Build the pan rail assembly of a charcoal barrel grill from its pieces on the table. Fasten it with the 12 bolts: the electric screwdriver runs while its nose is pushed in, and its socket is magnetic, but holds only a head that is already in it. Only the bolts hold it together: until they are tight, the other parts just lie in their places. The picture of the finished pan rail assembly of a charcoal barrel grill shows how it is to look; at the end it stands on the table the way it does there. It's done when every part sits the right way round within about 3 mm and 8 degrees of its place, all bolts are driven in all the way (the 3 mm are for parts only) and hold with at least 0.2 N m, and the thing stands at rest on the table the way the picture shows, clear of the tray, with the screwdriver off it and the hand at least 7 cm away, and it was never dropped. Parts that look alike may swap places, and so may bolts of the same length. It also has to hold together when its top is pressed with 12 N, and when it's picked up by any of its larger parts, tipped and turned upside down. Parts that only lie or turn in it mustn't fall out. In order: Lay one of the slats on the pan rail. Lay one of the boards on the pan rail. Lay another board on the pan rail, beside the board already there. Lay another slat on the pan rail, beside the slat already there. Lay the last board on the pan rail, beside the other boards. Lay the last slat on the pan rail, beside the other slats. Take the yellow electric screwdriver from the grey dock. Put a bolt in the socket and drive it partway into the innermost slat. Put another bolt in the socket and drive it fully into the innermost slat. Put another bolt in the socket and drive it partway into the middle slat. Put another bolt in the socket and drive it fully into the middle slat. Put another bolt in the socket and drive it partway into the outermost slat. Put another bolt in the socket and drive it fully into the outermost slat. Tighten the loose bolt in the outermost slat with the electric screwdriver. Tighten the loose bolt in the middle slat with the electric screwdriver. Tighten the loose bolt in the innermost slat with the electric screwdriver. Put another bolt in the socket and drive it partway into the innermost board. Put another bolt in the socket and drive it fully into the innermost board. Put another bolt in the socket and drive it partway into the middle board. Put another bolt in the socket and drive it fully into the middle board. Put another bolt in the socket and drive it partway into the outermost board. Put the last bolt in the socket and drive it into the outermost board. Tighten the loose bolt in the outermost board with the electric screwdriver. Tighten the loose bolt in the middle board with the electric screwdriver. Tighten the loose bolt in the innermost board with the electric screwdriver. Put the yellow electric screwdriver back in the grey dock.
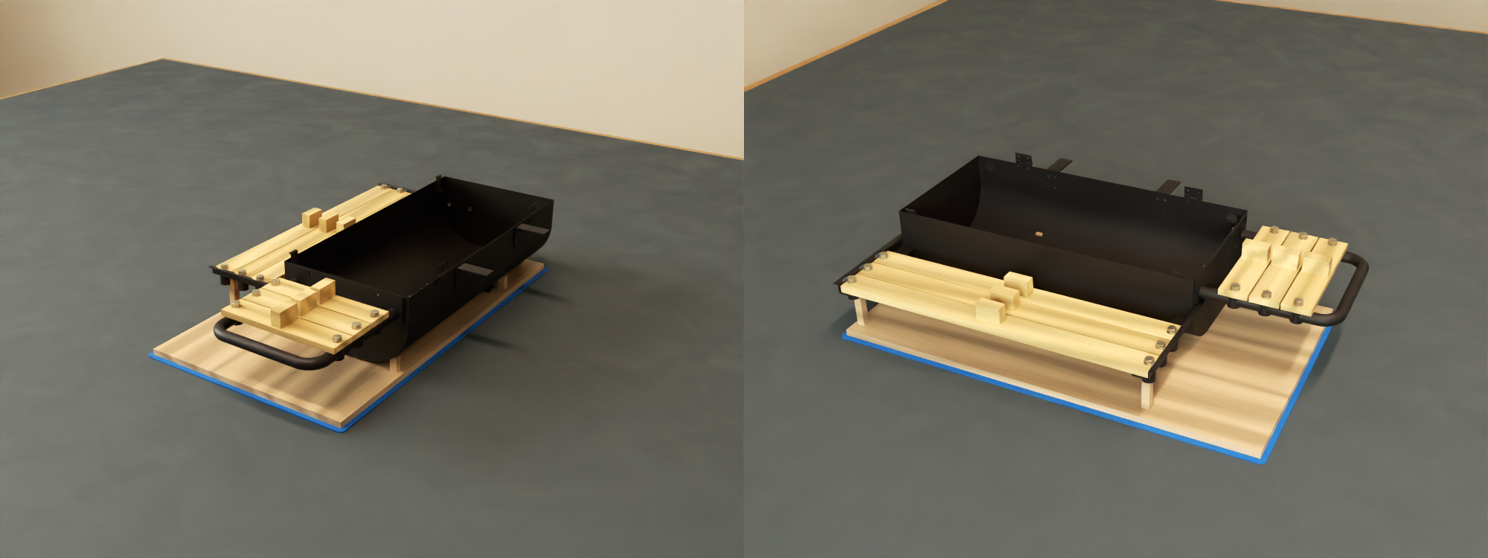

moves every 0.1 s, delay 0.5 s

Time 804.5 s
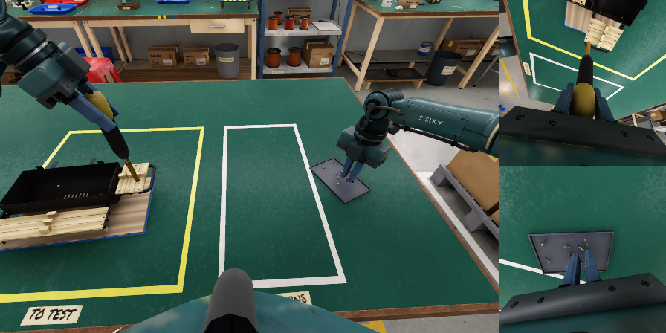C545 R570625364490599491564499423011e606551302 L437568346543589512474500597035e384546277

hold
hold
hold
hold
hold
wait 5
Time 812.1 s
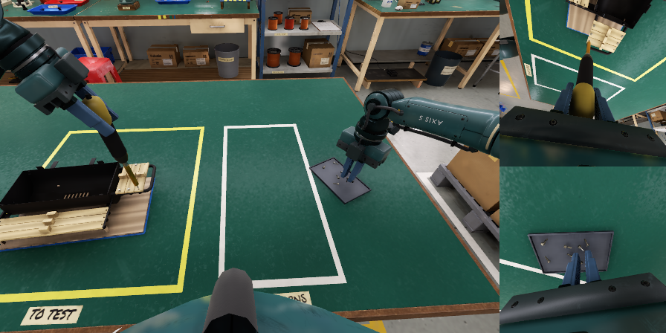C545 R570625364490599491564499423011e606551302 L437569344543589512474500597035e382546275

hold
hold
hold
L499500500
L499501500
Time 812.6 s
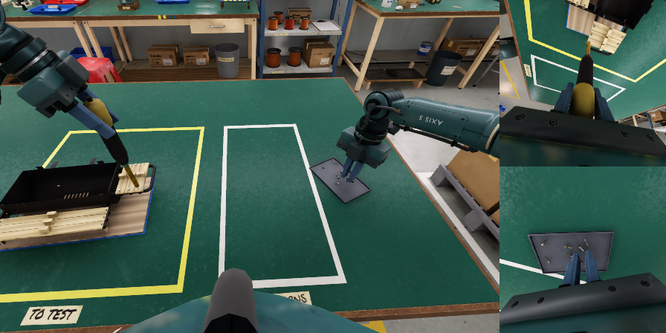C545 R570625364490599491564499423011e606551302 L437570344543589512474500596035e382547275

L500501501
L500501501
L500501500
L500502500
L500502500
hold
L500499500
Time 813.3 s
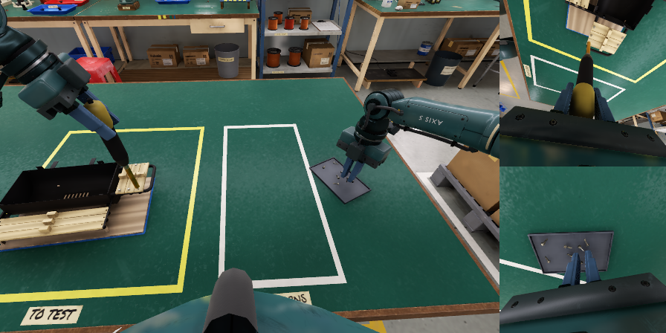C545 R570625364490599491564499423011e606551302 L436571344543589512474500596035e382547275

hold
hold
hold
hold
hold
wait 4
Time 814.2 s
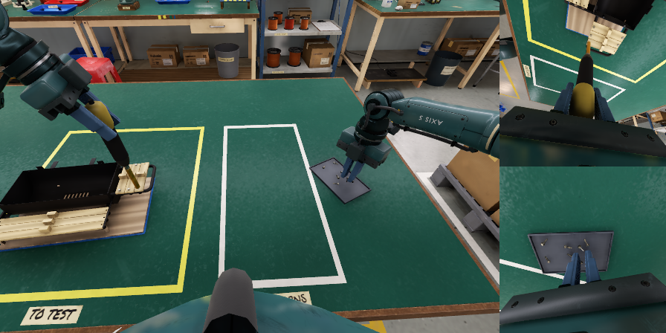C545 R570625364490599491564499423011e606552302 L436572344543589512474500597035e382547275

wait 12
L499500499
hold
L498500498
hold
hold
L501500499
L501500500
L502500501
hold
L502500501
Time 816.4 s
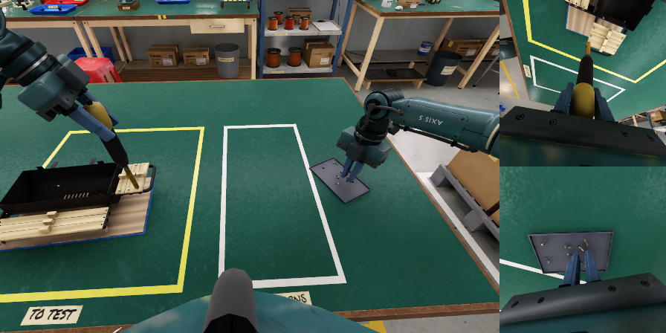C545 R570625364490599491564499423011e606551302 L436572344544589512474500596035e382547274

hold
hold
hold
hold
hold
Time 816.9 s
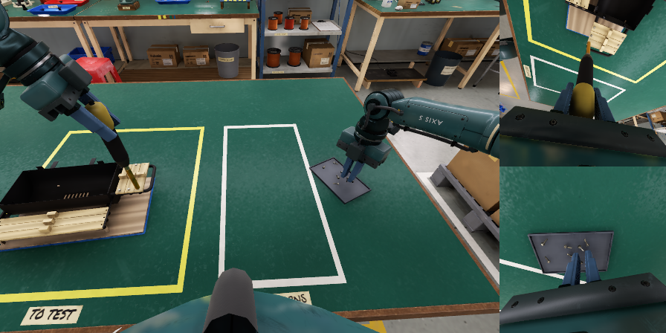C545 R570625364490599491564499423011e606551302 L437572344543590511474500597035e382547275

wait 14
L500501500
L500504499
L499505499
hold
L500504500500500500500
hold
hold
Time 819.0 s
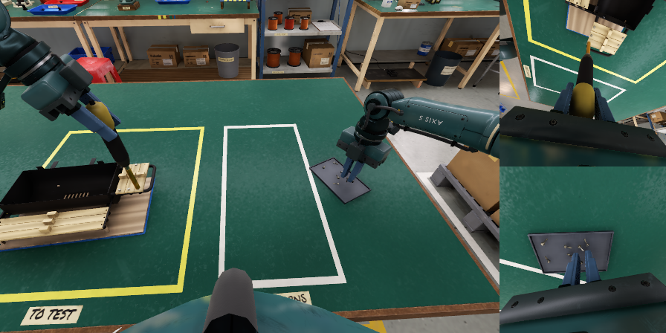C545 R570625364490599491564499423011e606551302 L437572344543590512474500597035e382547275

hold
L499502501
L499500501
L500499501
L500500500
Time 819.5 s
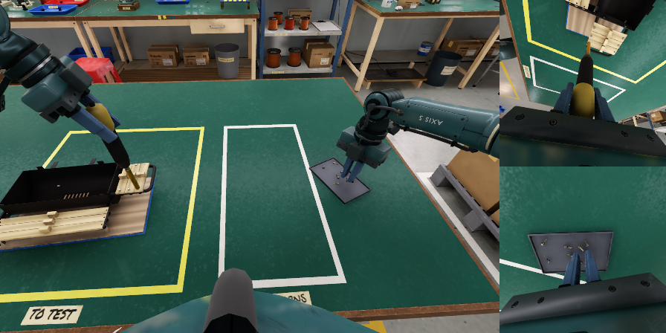C545 R570625364490599491564499423011e606552302 L437572344543590512474500597035e382548274

hold
hold
hold
hold
hold
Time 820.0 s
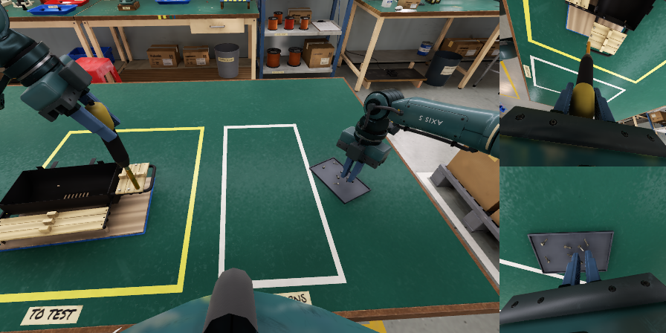C545 R570625364490599491564499423011e606551302 L437572344543590512474500597035e382547275

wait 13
L500501500
L500503500
L500505500
hold
hold
hold
hold
hold
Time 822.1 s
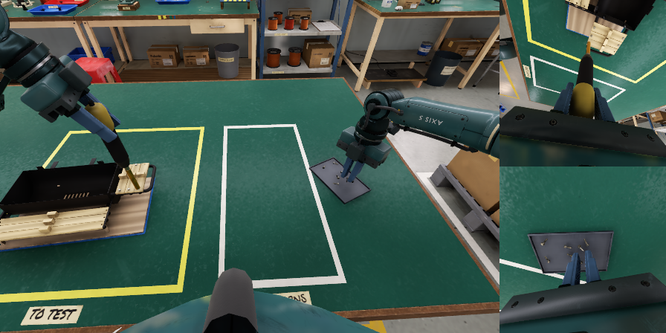C545 R570625364490599491564499423011e606552302 L436572344543589512474500597035e382548275

hold
hold
hold
hold
hold
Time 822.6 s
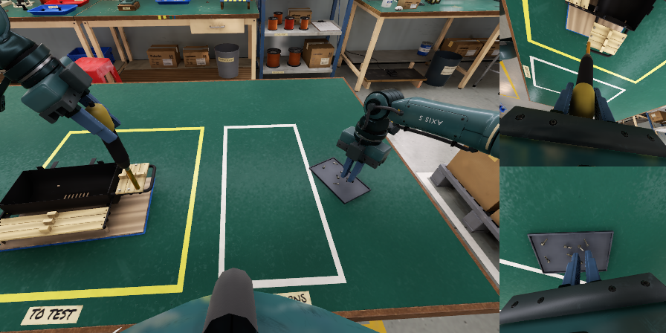C545 R570625364490599491564499423011e606552302 L436572344543589512474500596035e382548274

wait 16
R500502500500501500500
R500504500500502500500
R500505500500502500500
R500505500500502500500
R500505500500502500500
R500504500
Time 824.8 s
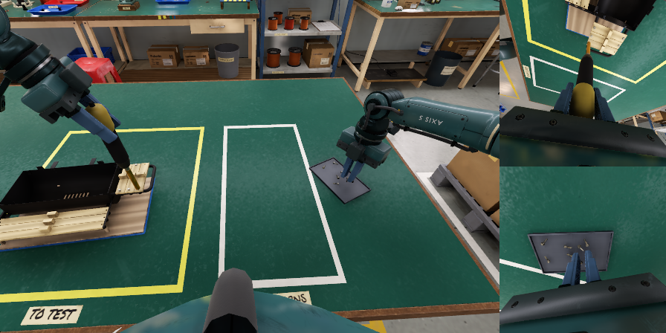C545 R570625364490599491564499423011e606551302 L436573344543589512474500597035e382548274

R500503500
R500503500
R500503501
R500503501
R500503500
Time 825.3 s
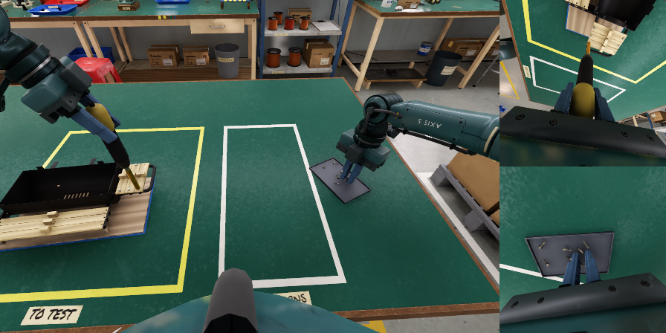C545 R570627364490599491562499421011e605553302 L436573344543589512474500597035e382548274

R500503500
R500500500 L500499500
hold
hold
hold
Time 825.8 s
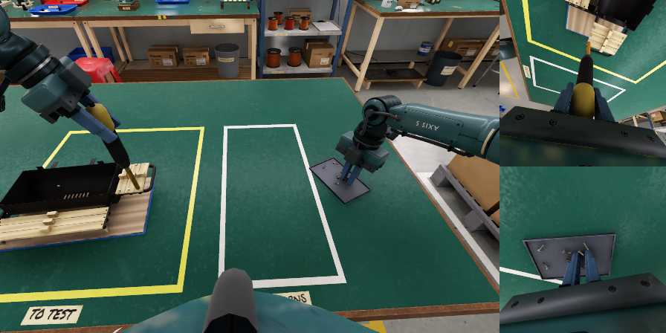C545 R570628364490599491561499421011e605553302 L436573344543589512474500597035e382548274

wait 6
R500500500500500500489
hold
hold
hold
hold
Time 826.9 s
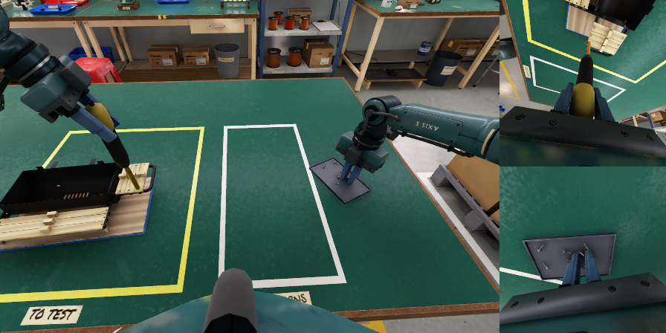C545 R570628364490599491561499421011e605553302 L437572344543589512474500597035e382548274

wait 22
R500493500 L500496500
R499485500 L500490500
R494481496502492505500 L501480499
R487483491504483512500 L502473499500499500500
R482489485507475517500 L511477497500495500500
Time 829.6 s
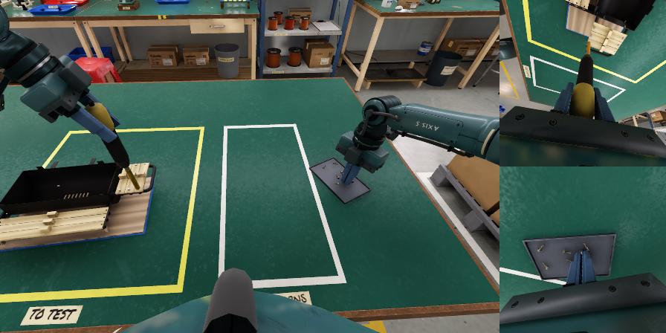C545 R570628364490599491561499421002e605553302 L437572344543589512474500597035e382548274

R478494482508469520500 L522485495500490501500
R476497480510467521500 L532493492499486502500
R476497481512468522500 L537496491499484502500
R477497480515469522500 L539499490499482502500
R478496480517470522500 L540500489499482501500
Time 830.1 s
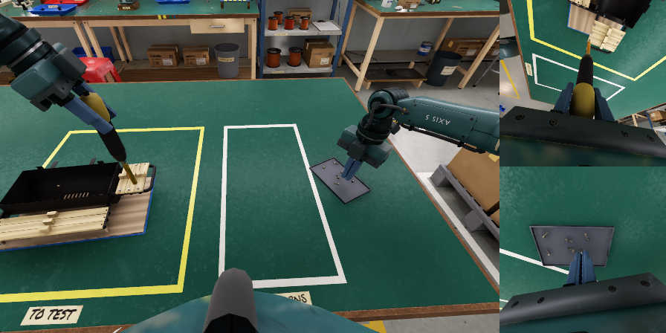C545 R567622363483598492570506429002e609551300 L437566343543590512473500596035e383545276

R477496480519471522500 L540500489499482501500e515492517
R477496480521473522500 L540500490499482501500
R478496480523475521500 L540499491499482501500
R478495481525476521500e505511484 L539499491500482501500
R478495482527478521500 L539500491500482500500
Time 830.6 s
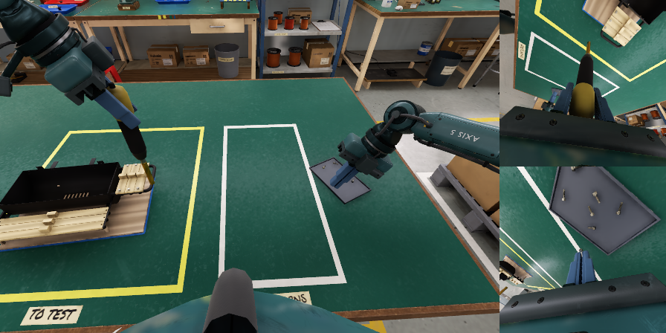C545 R555619353452587493587546480002e617556291 L453562339536591521450500587035e386543280

R478495482529480522500 L538501491500482500500
R478496482530482522500 L538501490500482500500
R479495482532484522500 L539499490501481500500
R480495482533487521500 L540499490502481499500
R481495481533489521500 L540499489502482499500
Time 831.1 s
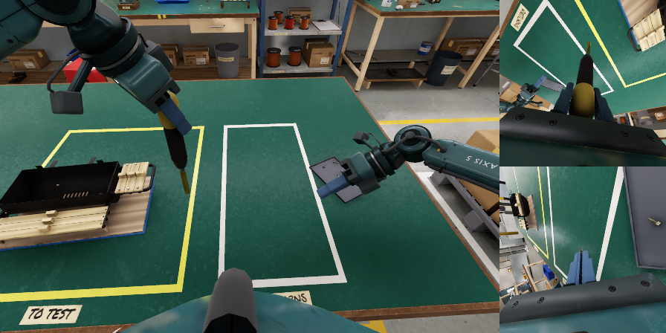C545 R543617342425566493558571540002e622563282 L473562334525592529425499566035e396539291

R481495482533491520500 L539498489502482499500
R481495483532493519500 L539498490502482499500
R480496486525495515500 L534500492502485499500
R480498490517496511500 L528503494501488499500e533488503
R481498494509498506500e491511502 L516507496501493499500e518488500
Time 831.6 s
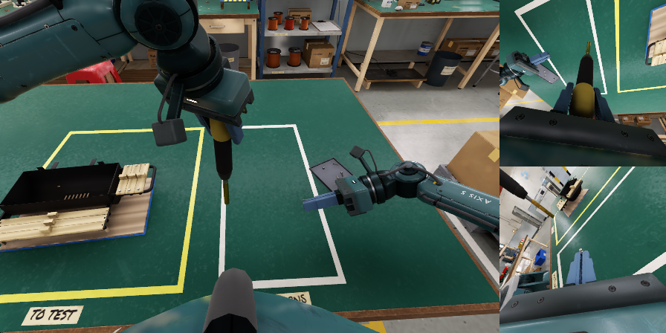C545 R532614333407535495514549586002e622574274 L494564330514592537408499538035e415534302

R483499496504499502500 L507508498e506492499
R488499498 L501506500
hold
L500500500499500500500
L500499499
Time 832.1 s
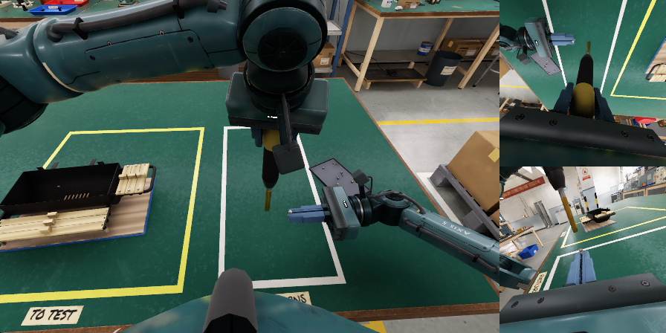C545 R523612324400508495495505600002e616587268 L513564325503590543401499511035e437529308

hold
hold
hold
hold
hold
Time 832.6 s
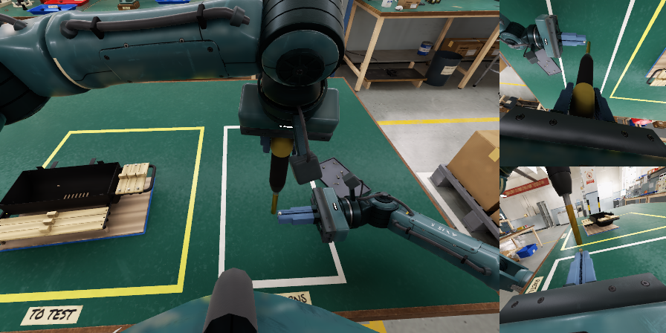C545 R518611323400506494494502600002e615588269 L514566325503590543400499508035e438527308

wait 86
R498500500
R496500499
R495500499
R494499498
R494499498
R495498498
R498498499
R500497500
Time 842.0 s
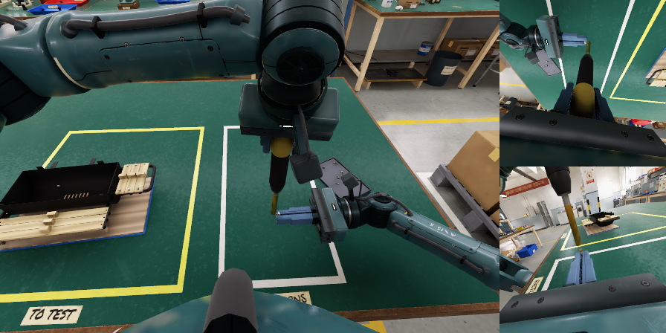C545 R517611323400506494494502600002e614588269 L514566325503590543400499508035e438527308

R500497501
R500496500
R500496500
R500500500 L500499500
L500500500
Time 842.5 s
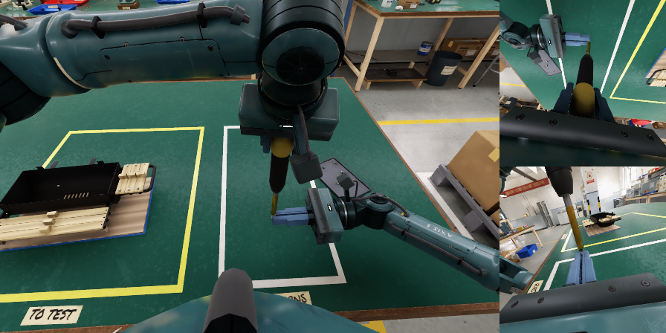C545 R515611322400506494494502600002e614589269 L514566325503590543400499508035e438527308

hold
hold
hold
hold
hold
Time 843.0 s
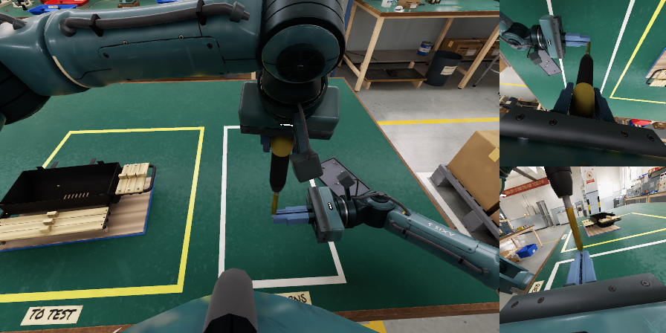C545 R515610323400506494494502600002e614588269 L514566325503590543400499508035e438527308

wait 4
R499499500
R498499500
R497499500
R498499500
R499499500500500498500
R500499500501500496500
R501500500501500493500
R501500500500500491500
R502500500500500490500
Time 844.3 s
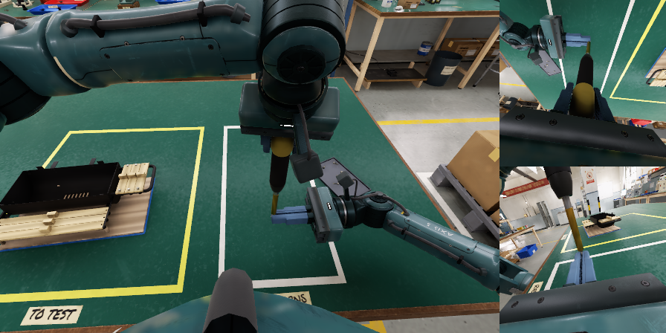C545 R514610323400506494494502600002e614589269 L514566325503590543400499508035e438527308

R502500500501500490500
R502500500501500491500
R502500499500500492500
L500499500500500499500
hold
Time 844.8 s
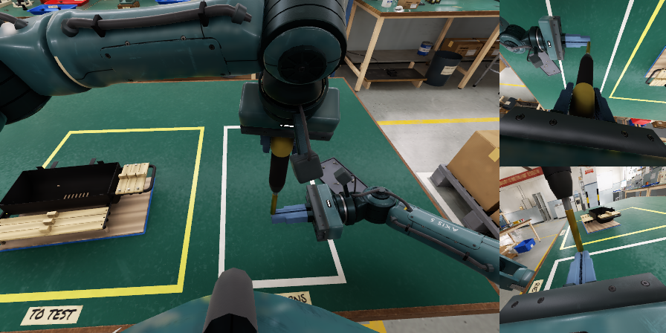C545 R514610323401516494494501600002e616585271 L514566325502590543400498508035e439527308

R500500500500500500500
hold
hold
hold
hold
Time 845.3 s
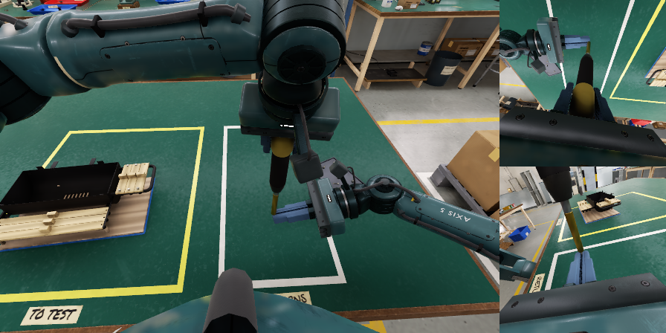C545 R515610322405530494495501600002e619579273 L515566325503590543400499508035e438527308

hold
L500499500501501500500
L501499499501505500500
L501500499501511500500
L501500499500515500500
L501500499500518500500
L501500499500519500500
L502500499500519500500
L502500499500519500500
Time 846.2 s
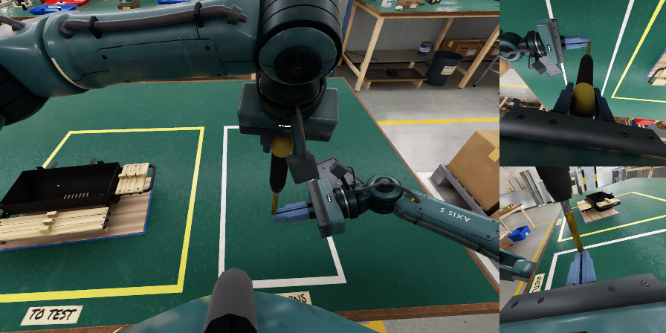C545 R515610322405530495495501600002e619579273 L515566325505590543401499513035e438527308

L502499499500519500500
L502499499500519500500
L501500499500519500500
L501500499500519500500
L501500498500519500500
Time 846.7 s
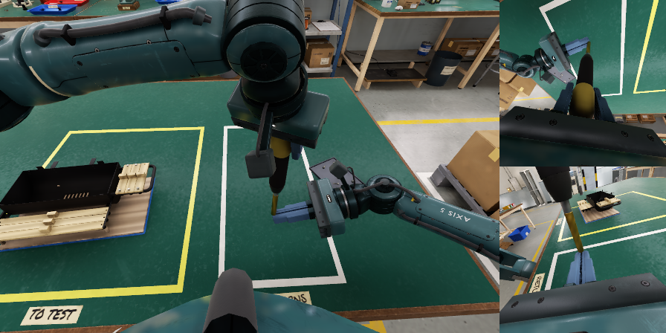C545 R515610322405530494495502600001e619579273 L515566324518590539410499544035e432530307

L501500498501519500500
L501500498501519500500e494503499
Re500499500 L501499499500519500500
L501499498500519500500e497504499
L501501498500519500500
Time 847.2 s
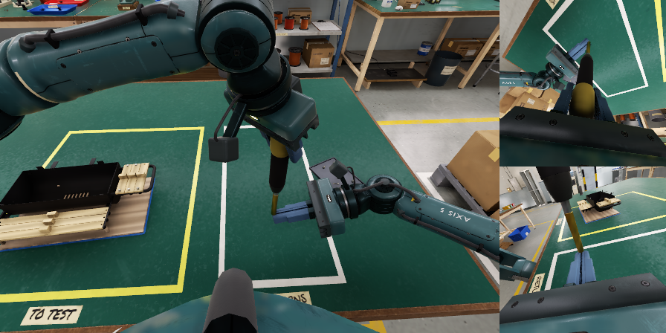C545 R515610322405530494495501600001e619579273 L516566324531590530431500572035e427534307

L501498498501519500500
L500500498500516500500
L500500499500512500500
R500500500 L500500499500507500500
hold
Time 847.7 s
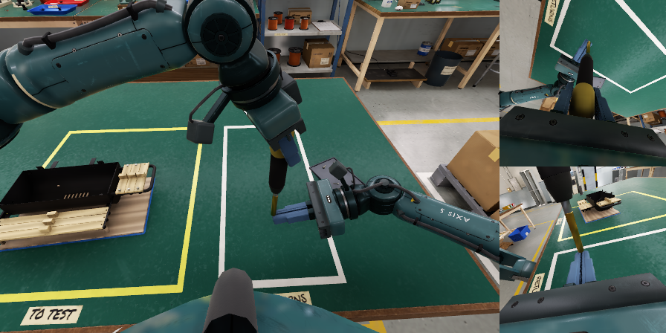C545 R515610322405530495495501600001e619579273 L516566324539590518459500591035e424537306

hold
hold
hold
hold
hold
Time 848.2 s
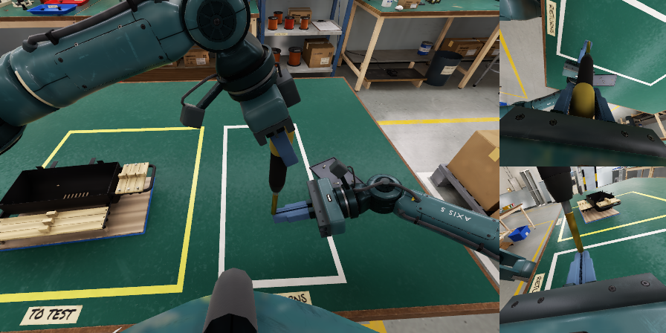C545 R515609322405530494495501600002e619579274 L517566323542590509480500598035e424539306

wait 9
R500500500500500500514
R500500500500500500508
hold
hold
hold
hold
L500498500
R505500500 L499491500
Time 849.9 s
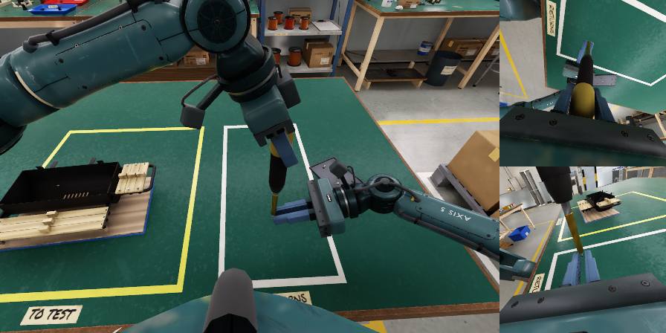C545 R515609322405530494495501600010e619579274 L517566323542590509480500598035e424539306

R512500501500500499500 L496484502
R521501508496503495500 L482486509
R527503515491505489500 L466492517
R529505522485508483500 L454497522500499500500
R528506526482510478500 L452499522e466503485
R530506528480512476500e500475520 L453500522500499500500
R530505528481514476500 L454499522500498500500e472502485
R531507528482516476500e496485520 L454500523
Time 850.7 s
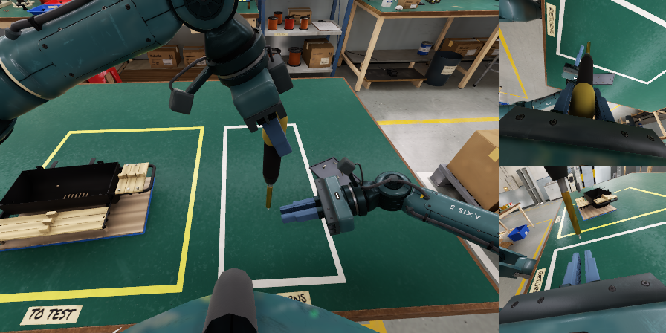C545 R521610325406534496497505600010e621577273 L512562326542590509480499598035e422537306

R531502530484517476500 L454496523e478498486
R531505528485519475500 L453501522500499501500
R531503529487520475500 L454499523
R532505528488521476500 L454501522500498500500
R532503530490522476500 L455499522
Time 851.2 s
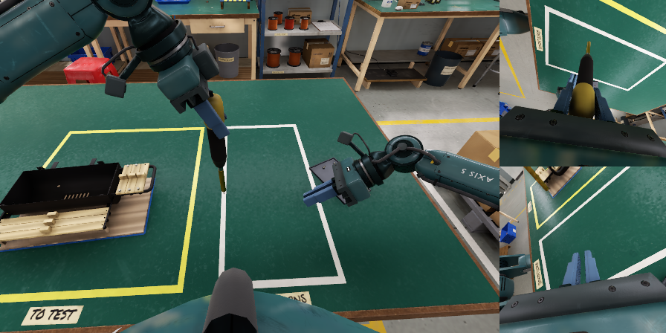C546 R536614339426567496525533591010e622566280 L488563337543590510478500598035e406542298

R532503530492522476500 L454499522
R531503528494523476500 L453498523500499500500
R529503526496522478500 L453498524500498500500
R526504523497519480500 L455499523
R519510516498513485500 L463503518
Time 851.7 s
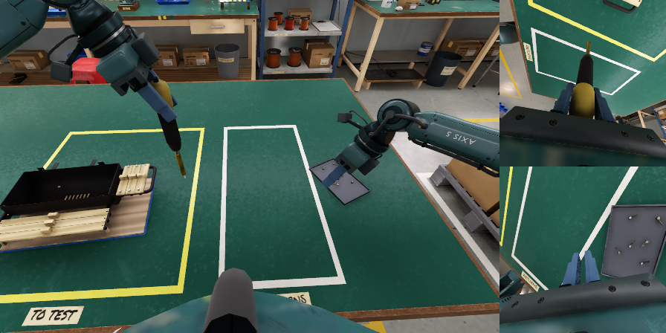C545 R552617354460592497568532566010e616558291 L463563348542590511476500597035e396542291

R511517509499508491500 L473507513501499501500
R505519503 L486512506e497501498
R502516501 L495513502
R500509500 L499509500
R500503500500500500500
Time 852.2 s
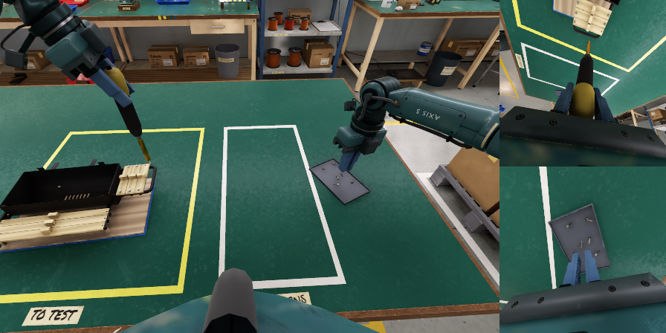C545 R567619369497600496594504534010e605553302 L439563360543590511474500597035e394542289

hold
hold
hold
hold
hold
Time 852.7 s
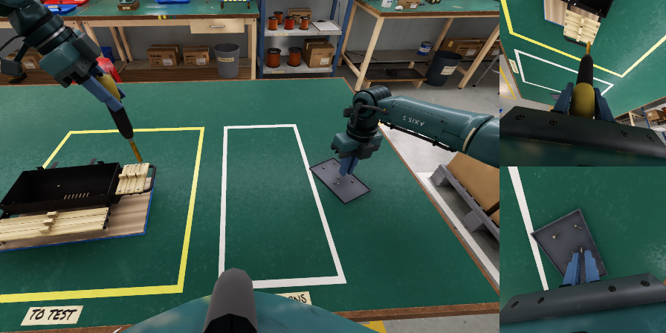C545 R569625370502600496596500529010e601555305 L434568362542590512474499596035e393542288

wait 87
L500499500
L500500502
L500501504
L501502505
L501502504
L501502503
L500502502
L500502501
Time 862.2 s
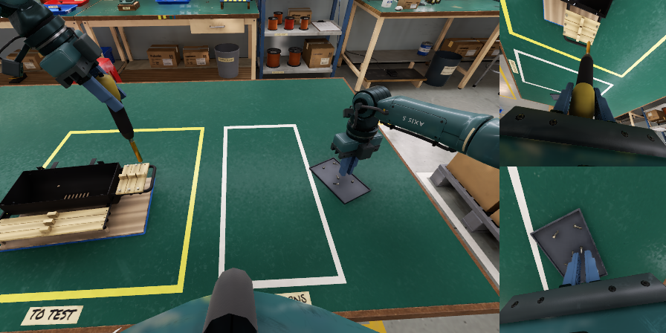C545 R569625370502600495596500529010e601555305 L434568363542590512474499596035e393542288

L500501500
L501501500
L501501500
L500501500
L500500500
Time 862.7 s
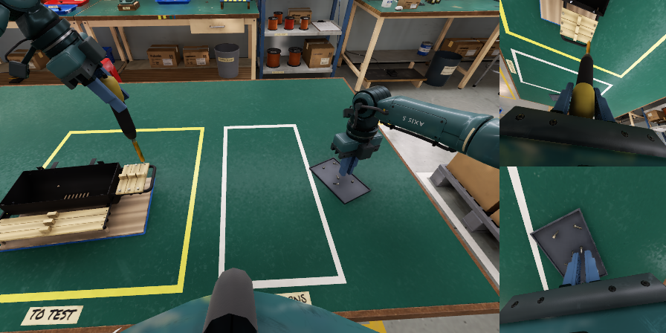C545 R569625370502600495596500529010e601555305 L434570365542590512474499596035e394543289

L500500499
L500500499
L499500500
L499500500
L499501500
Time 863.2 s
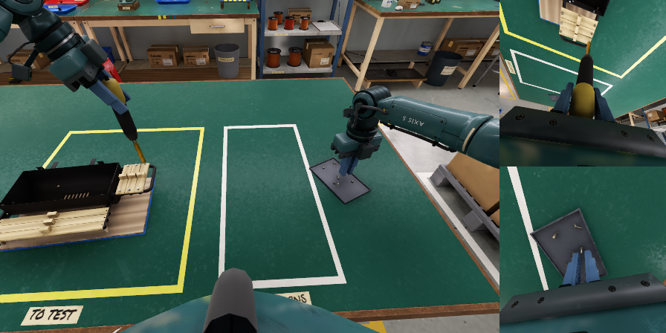C545 R569625370502600495596500529010e601555305 L434571365542590512474499596035e394543289

L499502500
L500502500
L500502500
L500502500
L500499500
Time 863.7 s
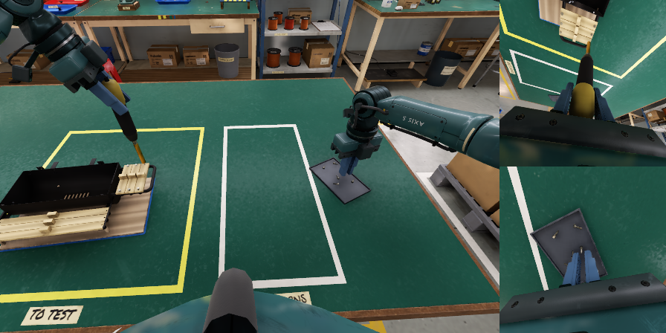C545 R569625370502600495596500529010e601555305 L434571365542590512474499596035e394544289

hold
hold
hold
hold
hold
hold
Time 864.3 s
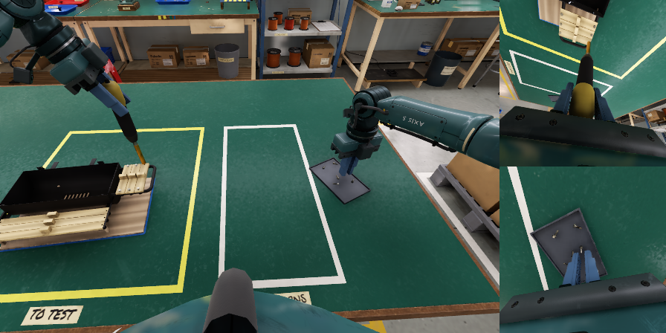C545 R569625370502600496596500529010e601555305 L434572365542590512474499596035e394544289

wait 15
L499500500
L498500499
L497501499
L497501498
hold
L499501499499500501500
L500501500
L501501500
L502500500
